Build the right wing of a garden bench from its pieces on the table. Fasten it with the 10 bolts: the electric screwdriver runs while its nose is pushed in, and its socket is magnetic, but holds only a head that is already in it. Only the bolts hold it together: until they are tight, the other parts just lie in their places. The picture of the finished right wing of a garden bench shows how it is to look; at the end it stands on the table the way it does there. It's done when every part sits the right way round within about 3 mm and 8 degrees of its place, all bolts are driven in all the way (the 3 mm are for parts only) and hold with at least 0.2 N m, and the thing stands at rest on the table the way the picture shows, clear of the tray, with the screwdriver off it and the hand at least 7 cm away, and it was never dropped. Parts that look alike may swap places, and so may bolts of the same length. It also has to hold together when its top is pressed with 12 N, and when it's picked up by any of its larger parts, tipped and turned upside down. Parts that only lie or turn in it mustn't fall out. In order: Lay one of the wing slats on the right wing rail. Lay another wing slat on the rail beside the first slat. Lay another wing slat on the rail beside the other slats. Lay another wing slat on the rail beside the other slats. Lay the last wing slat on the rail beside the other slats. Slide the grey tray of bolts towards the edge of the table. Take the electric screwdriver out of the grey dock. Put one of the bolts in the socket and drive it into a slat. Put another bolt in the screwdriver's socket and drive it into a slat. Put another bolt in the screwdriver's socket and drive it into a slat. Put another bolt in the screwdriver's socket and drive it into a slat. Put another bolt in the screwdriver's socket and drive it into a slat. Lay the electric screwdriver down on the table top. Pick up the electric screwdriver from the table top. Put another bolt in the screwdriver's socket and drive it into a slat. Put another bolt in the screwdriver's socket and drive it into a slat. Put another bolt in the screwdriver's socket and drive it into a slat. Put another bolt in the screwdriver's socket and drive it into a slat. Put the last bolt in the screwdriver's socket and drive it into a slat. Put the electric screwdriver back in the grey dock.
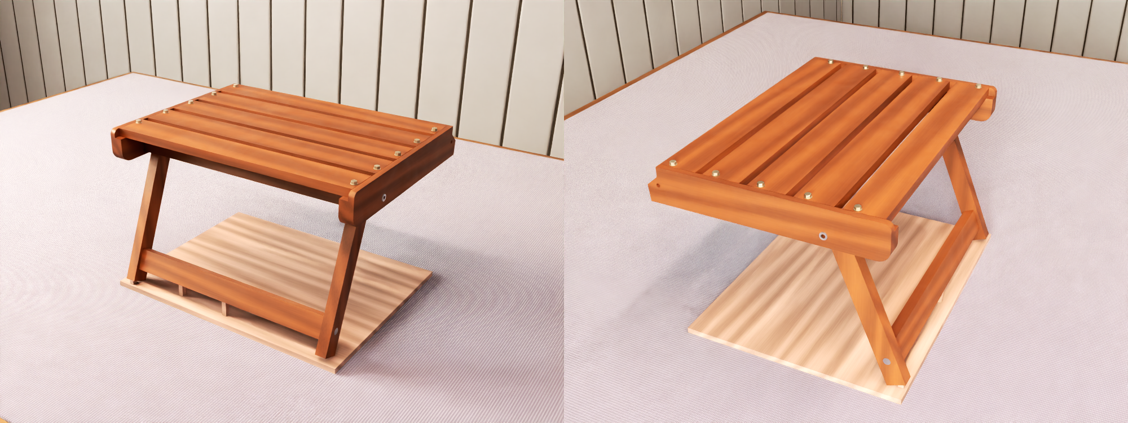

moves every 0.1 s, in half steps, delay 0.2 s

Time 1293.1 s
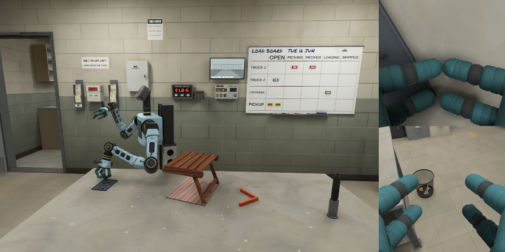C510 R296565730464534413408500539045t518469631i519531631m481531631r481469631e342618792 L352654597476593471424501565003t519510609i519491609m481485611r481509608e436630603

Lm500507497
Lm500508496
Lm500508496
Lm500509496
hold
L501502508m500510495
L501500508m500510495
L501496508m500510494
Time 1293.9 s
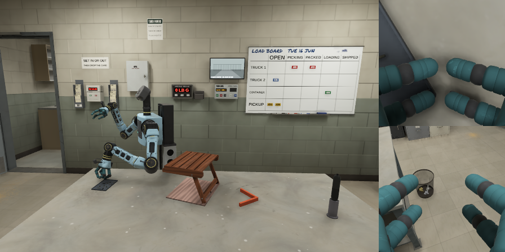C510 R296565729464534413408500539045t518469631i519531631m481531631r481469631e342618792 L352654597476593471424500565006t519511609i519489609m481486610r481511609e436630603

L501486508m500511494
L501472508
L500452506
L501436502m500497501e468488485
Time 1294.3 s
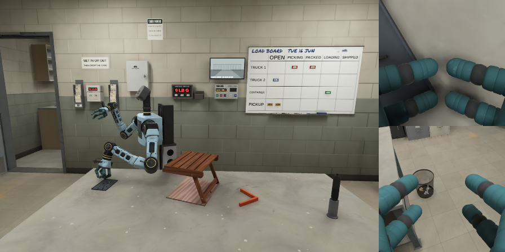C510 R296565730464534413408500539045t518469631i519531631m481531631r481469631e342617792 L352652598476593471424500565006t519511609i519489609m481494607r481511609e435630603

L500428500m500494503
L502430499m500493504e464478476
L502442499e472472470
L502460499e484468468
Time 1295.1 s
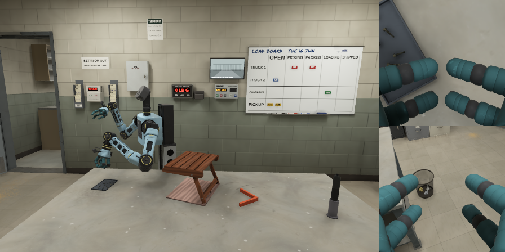C510 R296565730464534413408500539045t518469631i519531631m481531631r481469631e341618792 L352636598476593471424500565006t519511609i519489609m481489609r481511609e428625596

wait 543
Lt500502504i500498504m500498504r500503504
Lt500514515i500485515m500485515r500515515
Lt500533522i500465523m500465523r500535523
Lt500547518i500451519m500451519r500549519
Lt500541508i500461510m500461510r500539510
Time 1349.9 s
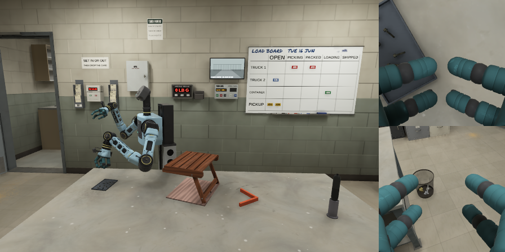C510 R296565730464534413408500539045t518469631i519531631m481531631r481469631e341618792 L352636598476593471424500565019t519518619i519483617m481483617r481517617e428624596

Li500476501m500476501
Lt500510498i500487498m500487498r500513498
hold
hold
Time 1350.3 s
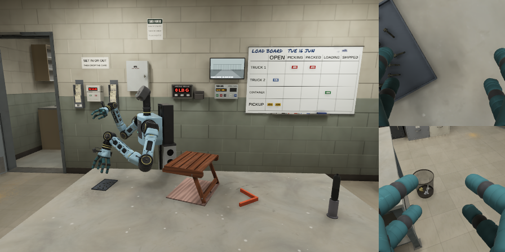C510 R296565730464534413408500539045t518469631i519531631m481531631r481469631e341618792 L352636598476593471424500565107t519564632i519440632m481440632r481560632e428624596

Lt500501500
Lt500497500i500503500m500503500r500497500
L504496494498500501500t500488500i500512500m500512500r500488500
L508490484497500503500t500488500
L516480465493502509500t500489500i500511500m500511500r500489500
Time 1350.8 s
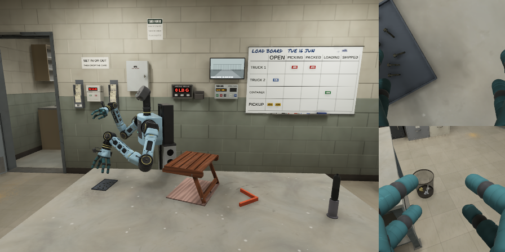C510 R296565730464534413408500539045t518469631i519531631m481531631r481469631e341618792 L352636598476593471424500565112t519566631i519435631m481435631r481565631e428624596

L523472447488504514500t500489499i500510499m500510499r500490499
L532464426482506520500t500488500i500511500m500511500r500489500
L538456408478506524500t500488500i500511500m500511500r500489500
L541450401477506527500t500487500i500512500m500512500r500488500
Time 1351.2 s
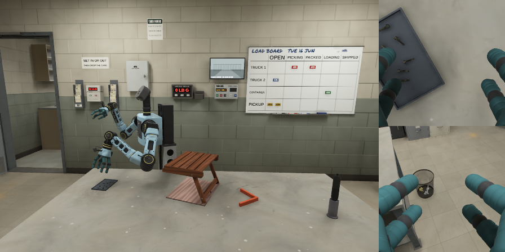C510 R296565730464534413408500538045t518469631i519531631m481531631r481469631e341618792 L354632592470590467425499566083t519549631i519449631m481449631r481550631e437622594

L539448397475506528500t500495500i500511500m500511500r500490500
L539448397475506528500t500495500i500504500m500504500r500496500
L542448394472506527500t500499500e558518545
L544448393472504527500t500495499i500505499m500505499r500494499
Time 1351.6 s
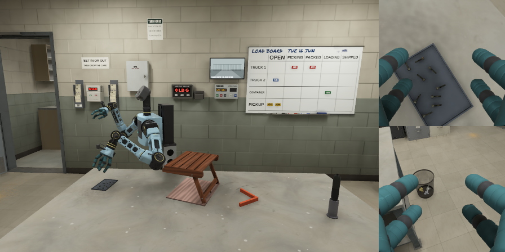C510 R296565730464534413408500538045t518469631i519531631m481531631r481469631e341618792 L360624575455579458428495569058t519537631i519462631m481462631r481538631e451622598

L546448392472504527500t500501500i500502500m500502500r500499500
L546450392474504526500t500501500r500499500
L544450393475504528500i500499500e516516532
L544452393473504529500
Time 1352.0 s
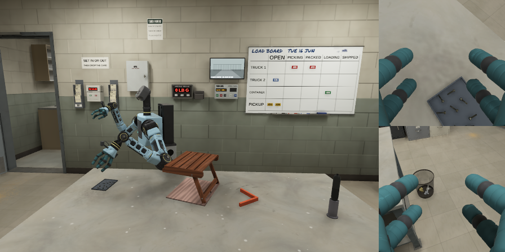C510 R296565730464534413408500538045t518469631i519531631m481531631r481469631e342618792 L367615556442564450432495573053t519535631i519465631m481465631r481535631e457625605

L545450395473504529500
L543452395473502529500
L541452396473502529500
L541452396473502529500
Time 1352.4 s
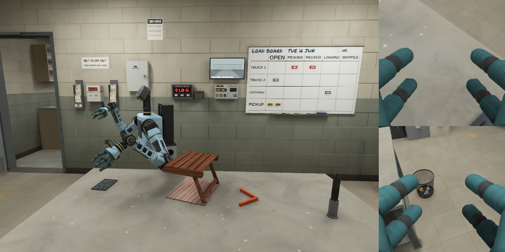C510 R296565730464534413408500538045t518469631i519531631m481531631r481469631e342618791 L374606538431546444435496576056t519536631i519464631m481464631r481536631e458627608

L541450396473504529500e488494481
L541448396473504529500
L541448396475502528500
L538452404477502527500
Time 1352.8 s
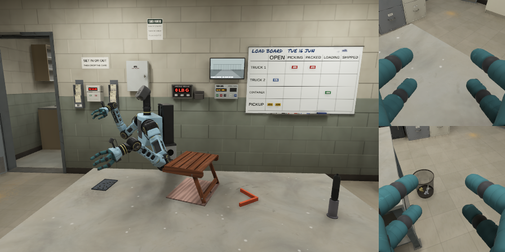C510 R296565730464534413408500538045t518469631i519531631m481531631r481469631e342618791 L380598522425528440437497578056t519536631i519464631m481464631r481536631e456627607

L534458414480500524500
L525468435484500518500
L518476456488500514500
L510486476492500508500
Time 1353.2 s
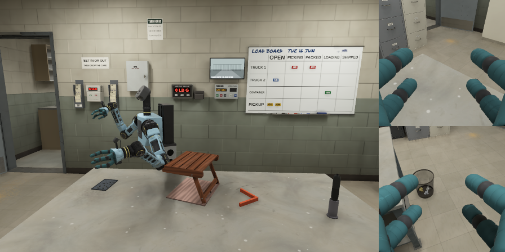C510 R296565729464534413408500539045t518469631i519531631m481531631r481469631e342618792 L387588504420506440440499580056t519536631i519464631m481464631r481536631e451623599

hold
hold
hold
hold
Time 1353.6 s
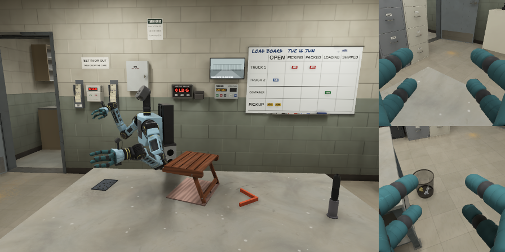C510 R296565729464534413408500539045t518469631i519531631m481531631r481469631e342618792 L388586499420500440440500580056t519536631i519464631m481464631r481536631e450622598

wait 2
R501496502 L503496501
R501486502e500488500 L503486501e503486501
R501472502e500472500 L503470501e503472501
R503456503e502456499 L501454502e503454501
R503444503e502444499 L501442502e501442502
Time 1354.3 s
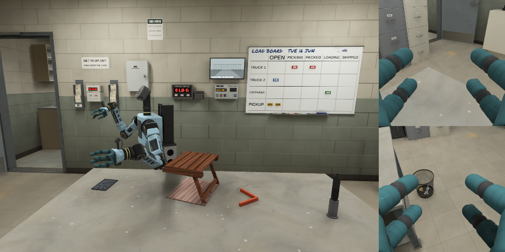C510 R296564729464534413408500538045t518469631i519531631m481531631r481469631e341615792 L388585499420500440440500580056t519536631i519464631m481464631r481536631e450620598

R502432504e502432499 L501430502e501430502
R501422502e502422499 L502422504e499422503
R501416502e504416498 L502416504e497414503
R501414502e507414495 L502414504e496408506
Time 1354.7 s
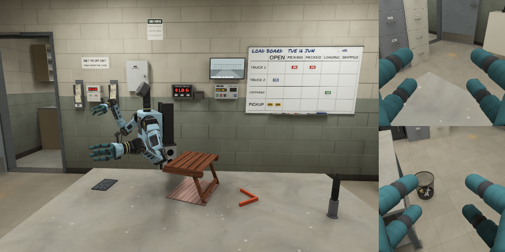C510 R296554729464534413408500538045t518469631i519531631m481531631r481469631e341605792 L388575499420500440440500580056t519536631i519464631m481464631r481536631e450609597

R502418504e512416493 L501416502e495406509
R503424503e517420489 L501422502e492408512
R503434503e521430487 L503432501e489416515
R501446502e522442484 L503446503e488426518
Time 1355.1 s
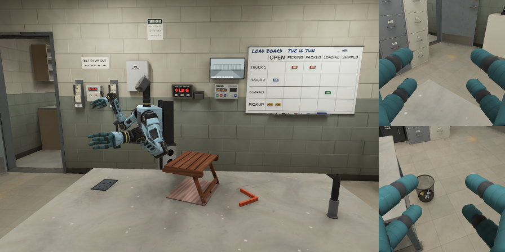C510 R296540730464534413408500539045t518469631i519531631m481531631r481469631e339591793 L388561499420500440440500580056t519536631i519464631m481464631r481536631e451597596

R501460502e524456484 L503462503e488440518
Re522472484 L502478504e488458518
hold
hold
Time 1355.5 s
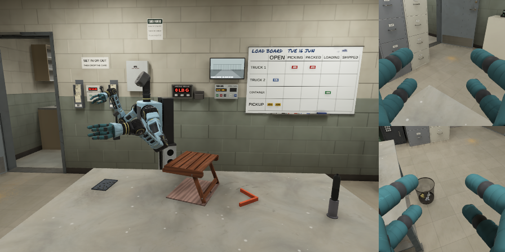C510 R296531730464534413408500539045t518469631i519531631m481531631r481469631e340584792 L389552499420500440440500580056t519536631i519464631m481464631r481536631e451589597

hold
hold
hold
hold
hold
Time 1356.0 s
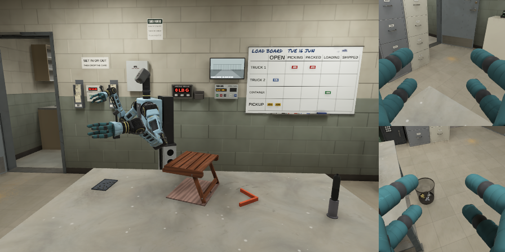C510 R296531729464534413408500539045t518469631i519531631m481531631r481469631e341583792 L388552499420500440440500580056t519536631i519464631m481464631r481536631e450588597

B497502502
B490506506
B481511511
B472516517
B463521523
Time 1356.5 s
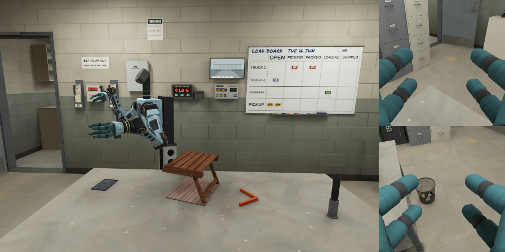C510 R298531728465534413407501537045t518469631i519531631m481531631r481469631e344583790 L393551498421500439439500579056t519536631i519464631m481464631r481536631e457588597

B455525527
B450528530
B446530533
B443532534
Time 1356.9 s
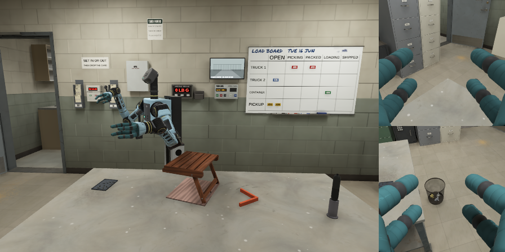C510 R317531716471534410405500531045t518469631i519531631m481531631r481469631e359583781 L429551494426500433433500574056t519536631i519464631m481464631r481536631e487588598

L501498502 B442532535
B443532535
B445530533
B450528530
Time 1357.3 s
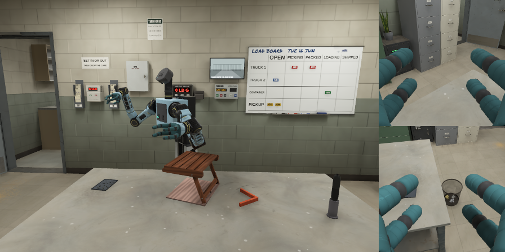C510 R346531702481534408402500520045t518469631i519531631m481531631r481469631e381583771 L480552493433500426426500567056t519536631i519464631m481464631r481536631e527588602

B456525527
B463521522
B471516517
B480511512
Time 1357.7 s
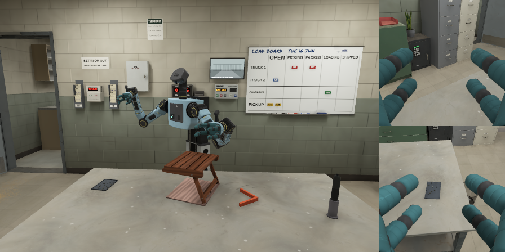C510 R371530693489534407401500512045t518469631i519531631m481531631r481469631e398583765 L523551496440500420420500560056t519536631i519464631m481464631r481536631e557588609

B490506507
B496504503
B493508505
B486516511
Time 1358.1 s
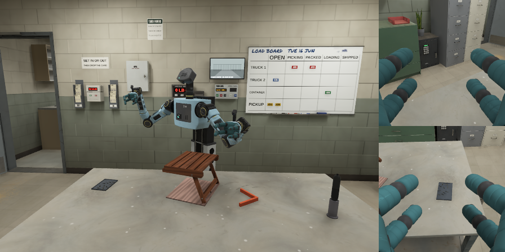C510 R380530690492534406400500509045t518469631i519531631m481531631r481469631e403583763 L538551499442500418418500558056t519536631i519464631m481464631r481536631e567588611

B478524517
B470531522
B464537527
B460542530
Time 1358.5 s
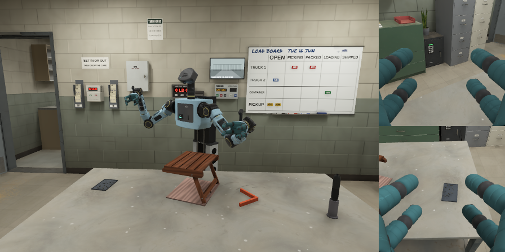C510 R389531684496534406400501505045t518469631i519531631m481531631r481469631e414583756 L555551499446500416416500554056t519536631i519464631m481464631r481536631e584588613

B457545532
B455546534
B454547535
B455547534
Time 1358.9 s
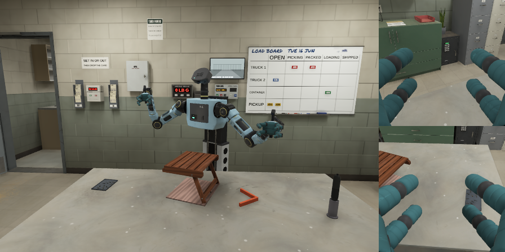C510 R419531670504534406400500495045t518469631i519531631m481531631r481469631e436583745 L601552501454500411411500546056t519536631i519464631m481464631r481536631e620588618

B457545532
B460541530
B465536527
B471531522
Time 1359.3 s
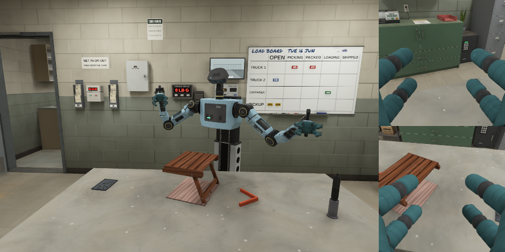C510 R452530659514534407401500485045t518469631i519531631m481531631r481469631e460583735 L650552510463500407407499537056t519536631i519464631m481464631r481536631e655588627

B477524517
B485516512
B493508506
hold
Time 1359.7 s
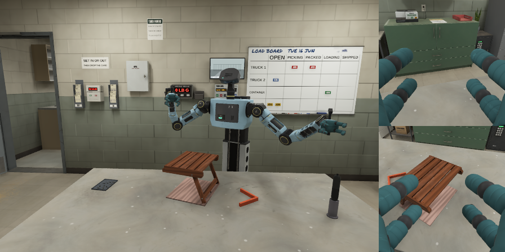C510 R472530654520534408402500479045t518469631i519531631m481531631r481469631e474583731 L679552518469500405405499531056t519536631i519464631m481464631r481536631e674588634

hold
hold
hold
hold
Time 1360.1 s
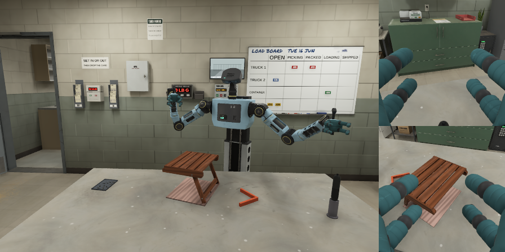C510 R472531653520534408402500479045t518469631i519531631m481531631r481469631e474583731 L681551518469500405405500531056t519536631i519464631m481464631r481536631e675588634

hold
hold
hold
hold
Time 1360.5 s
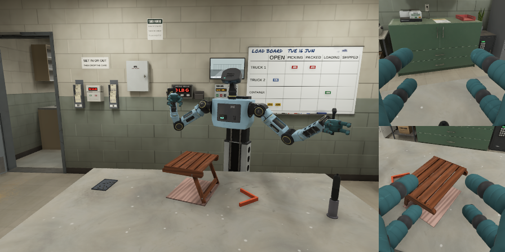C510 R473531654520534408402500479045t518469631i519531631m481531631r481469631e474583731 L682552518469500405405500531056t519536631i519464631m481464631r481536631e675588634

hold
hold
hold
hold
hold
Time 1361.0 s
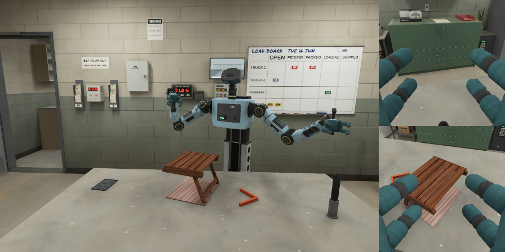C510 R473531654520534408402500479045t518469631i519531631m481531631r481469631e474583731 L681551518469500405405500531056t519536631i519464631m481464631r481536631e675588634

R499506503 L499506503
R500520504e500520500 L501518502e500520500
R502536504e500536500 L501534502e500538500
R501552502e497552499 L501550502e502554499
R501562502e497564499 L499562503e502566499
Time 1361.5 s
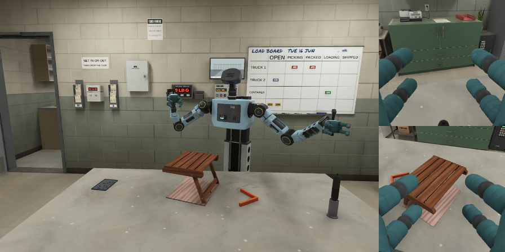C510 R473534654520534408402500479045t518469631i519531631m481531631r481469631e475586731 L681555518469500405405500531056t519536631i519464631m481464631r481536631e675590634

R499574503e497574499 L500572504e502576499
R500580504e496582500 L500578504e502584499
R502582504e493586499 L502580504e505590496
R501582502e487586499 L501580502e508592494
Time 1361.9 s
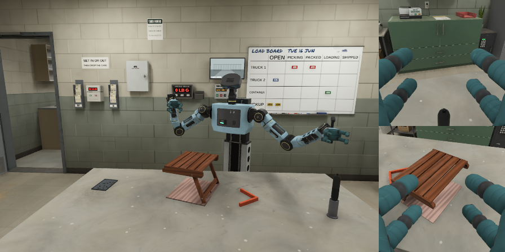C510 R473546654520534408402500479045t518469631i519531631m481531631r481469631e476598731 L681567518469500405405500531056t519536631i519464631m481464631r481536631e674601634

R501576502e482582499 L501576502e510592494
R499568503e476574499 L499566503e515588494
R500556504e471564499 L499552503e518578492
R500540504e471550497 L499536503e520564492
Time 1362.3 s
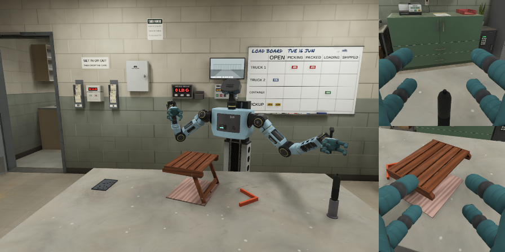C510 R473558653520534408402500478045t518469631i519531631m481531631r481469631e478608731 L681579518470500405405500530056t519536631i519464631m481464631r481536631e673610635

R502522504e471532497 L501520502e518546490
R501510502
hold
hold
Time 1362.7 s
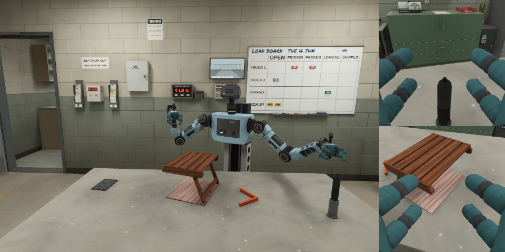C510 R473564654520534408402500479045t518469631i519531631m481531631r481469631e475616731 L681585518469500405405500531056t519536631i519464631m481464631r481536631e674620634

hold
hold
hold
hold
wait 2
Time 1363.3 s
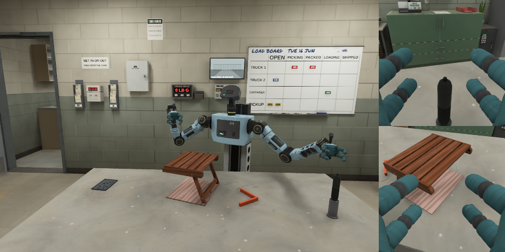C510 R473564654520534408402500479045t518469631i519531631m481531631r481469631e475617731 L681585518469500405405500531056t519536631i519464631m481464631r481536631e675621634

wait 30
L499504503
L499514503
L498532501
L498552501
L497576499
L497596497
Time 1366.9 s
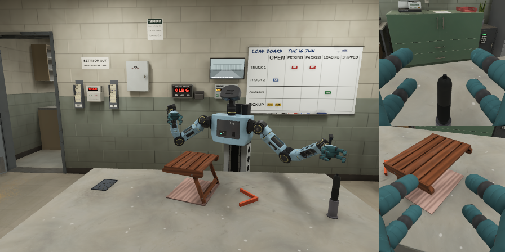C510 R473564654520534408402500479045t518469631i519531631m481531631r481469631e475617731 L681589518469500405405500531056t519536631i519464631m481464631r481536631e673623635

L494606496
L493608494
L492602490
L491592484
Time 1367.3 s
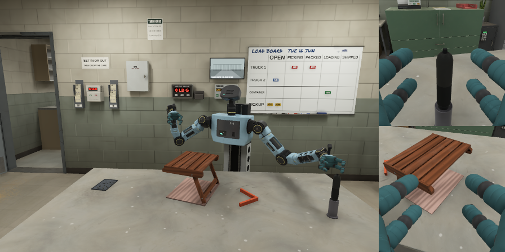C510 R473564654520534408402500479045t518469631i519531631m481531631r481469631e475617731 L680605517469500405405500531056t519536631i519464631m481464631r481536631e667628637

L490576480
L492560480
L493540483
L495526487
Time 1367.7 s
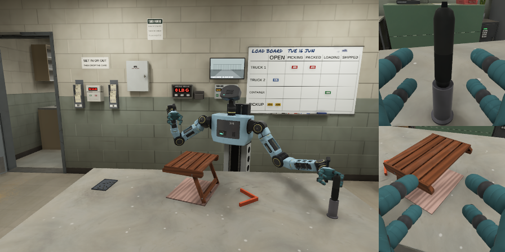C510 R473564654520534408402500479045t518469631i519531631m481531631r481469631e475617731 L679620514469500405405500531056t519536631i519464631m481464631r481536631e662631634

L497514493
hold
hold
hold
